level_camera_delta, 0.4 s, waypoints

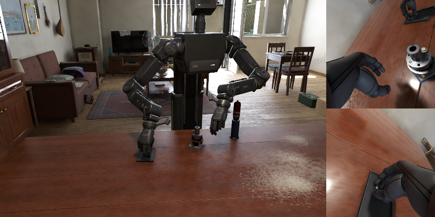R -73 564 980, 1 100 3, -32 3 -95, 10, tips 13 28 104, 20 51 105, 5 51 105, -8 34 56, -18 33 51. L 240 484 1047, 0 100 0, 51 0 86, 30, tips 12 -18 104, 20 -61 105, 5 -61 105, -8 -34 55, -18 -33 50. Base. Camera 582, 0 33 94, 100 1 0

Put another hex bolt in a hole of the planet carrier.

R500507501500500500499t500500500i500500500r500500501l500500500 L500500500500500500501t500500500i500500500m500501499r500500500l500500500 B500500500
